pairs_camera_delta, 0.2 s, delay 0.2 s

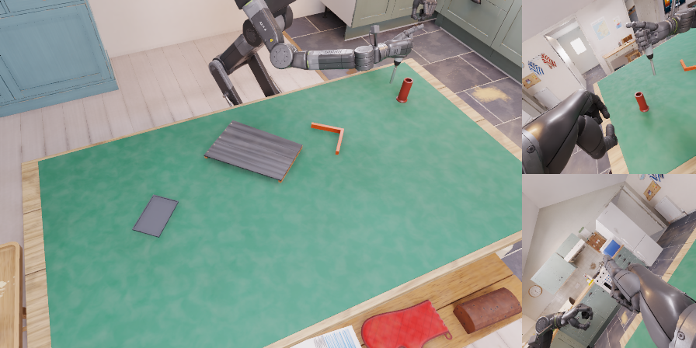R 549 -534 1430, 45 -71 54, 89 29 -36, 0, tips 63 96 79, 22 36 66, 5 35 67, -12 32 64, -28 40 71. L 676 -658 1650, -11 87 48, -30 -49 82, 4, tips 17 -33 106, 18 -61 108, 6 -43 74, -10 -41 66, -21 -39 59. Base. Camera 1826, 1 -65 -76

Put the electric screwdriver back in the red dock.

R: position x=-2 y=+0 z=-1 rotation rx=-0.1 ry=+0.1 rz=+0.0 thumb thumb_x=+0 thumb_y=+0 thumb_z=+0 index index_x=+0 index_y=+3 index_z=-4 middle middle_x=+0 middle_y=+4 middle_z=-5 ring ring_x=+0 ring_y=+3 ring_z=-5 little little_x=+0 little_y=+1 little_z=-2 | L: position x=-2 y=+0 z=-1 rotation rx=+0.1 ry=+0.1 rz=-0.1 grip=-1 thumb thumb_x=+0 thumb_y=+0 thumb_z=+0 index index_x=+0 index_y=+0 index_z=+0 middle middle_x=+0 middle_y=+0 middle_z=+0 ring ring_x=+0 ring_y=+0 ring_z=+0 little little_x=+0 little_y=+0 little_z=+0 | base forward=+24 left=+61 turn_left=+3.6
